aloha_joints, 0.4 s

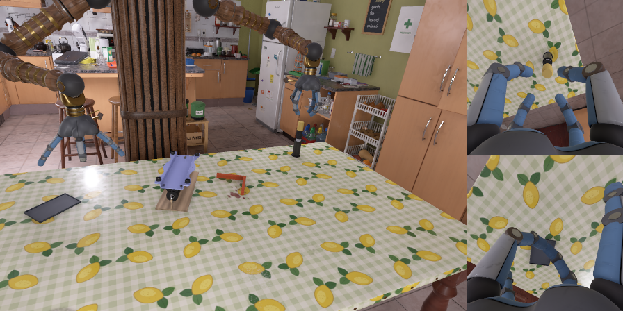R joints 86 58 -117 121 49 -86 41, 465 -347 889, 0 0 -100, 100 5 0, 0, tips 0 -7 162, 135 0 166, 0 7 162, -136 0 166. L joints 107 78 -105 110 75 -78 23, 413 665 1012, 4 -2 -100, -95 -30 -3, 75, tips 0 47 179, 47 0 179, 0 -47 179, -47 0 179. Torso joints 497. Base. Camera 1577 -231 1394, -83 37 -42, 38 92 6
[1.863, 1.369, -1.825, 1.913, 1.311, -1.361, 0.396, 0.38, 0.000, 0.047, 0.179, 0.047, 0.000, 0.179, 0.000, -0.047, 0.179, -0.047, 0.000, 0.179, 1.498, 1.019, -2.034, 2.105, 0.862, -1.507, 0.715, 0.00, 0.000, -0.007, 0.162, 0.135, 0.000, 0.166, 0.000, 0.007, 0.162, -0.136, 0.000, 0.166, 0.497, 0.000, 0.000, 0.000]

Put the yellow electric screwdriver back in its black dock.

[1.861, 1.372, -1.819, 1.911, 1.318, -1.366, 0.395, 0.38, 0.000, 0.047, 0.179, 0.046, 0.000, 0.178, 0.000, -0.047, 0.179, -0.046, 0.000, 0.179, 1.498, 1.019, -2.034, 2.104, 0.862, -1.507, 0.715, 0.00, 0.000, -0.006, 0.161, 0.135, 0.000, 0.166, 0.000, 0.006, 0.162, -0.136, 0.000, 0.165, 0.497, 0.000, 0.000, 0.000]
